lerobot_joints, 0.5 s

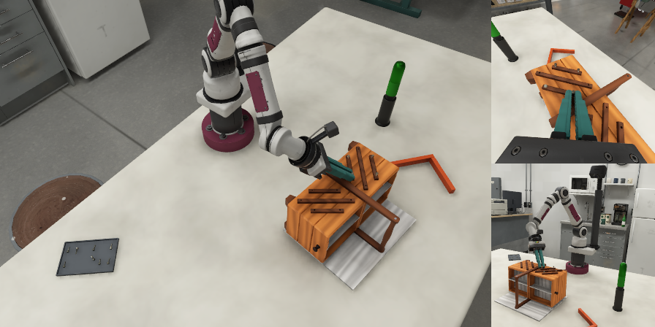R joints 28 29 113 54 59 35, 443 -41 170, 49 55 -67, 74 -67 0, 6. Camera 645 -603 921, -44 45 -78, 77 64 -6
{"j1.pos": 28.4, "j2.pos": 29.3, "j3.pos": 113.0, "j4.pos": 53.6, "j5.pos": 58.9, "j6.pos": 35.3, "grip.pos": 8}

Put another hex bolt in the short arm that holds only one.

{"j1.pos": 28.4, "j2.pos": 29.3, "j3.pos": 113.0, "j4.pos": 53.5, "j5.pos": 58.7, "j6.pos": 35.4, "grip.pos": 26}
